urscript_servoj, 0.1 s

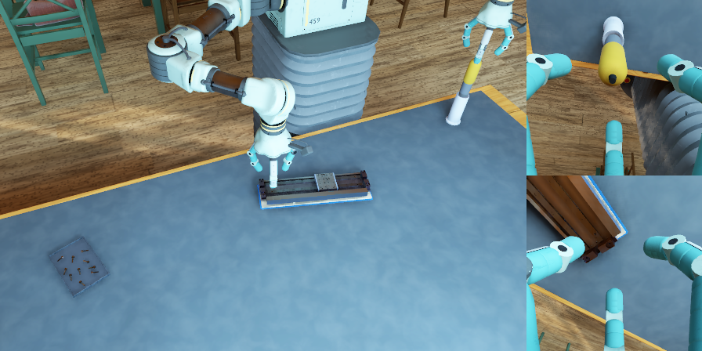R joints 88 57 -92 104 -125 105 -87, 480 -326 140, 1 0 -100, 18 -98 0, 60, tips 0 -38 147, 33 19 147, -33 19 147. L joints 136 72 -124 123 -110 112 -39, 361 372 268, 0 0 -100, 65 -76 0, 83, tips 0 50 146, 43 -25 147, -43 -25 146. Torso joints 335. Base. Camera 1216 -636 986, -63 24 -73, 36 93 0
servoj([1.5404, 1.0011, -1.5972, 1.8124, -2.1820, 1.8405, -1.5187]) # right
rq_move(148) # right
set_thumb([0.000, -0.038, 0.147]) # right
set_index([0.033, 0.019, 0.147]) # right
set_middle([-0.033, 0.019, 0.147]) # right
servoj([2.3775, 1.2537, -2.1594, 2.1412, -1.9169, 1.9584, -0.6851]) # left
rq_move(105) # left
set_thumb([0.000, 0.050, 0.146]) # left
set_index([0.043, -0.025, 0.147]) # left
set_middle([-0.043, -0.025, 0.146]) # left
set_torso([0.335])
set_base([0.000, 0.000, 0.0000])

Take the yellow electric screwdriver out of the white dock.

rq_move(147) # right
servoj([2.3269, 1.2710, -2.1659, 2.1649, -1.9388, 1.9057, -0.6507]) # left
set_index([0.044, -0.025, 0.147]) # left
set_middle([-0.043, -0.025, 0.147]) # left
set_base([0.000, 0.000, 0.0004])
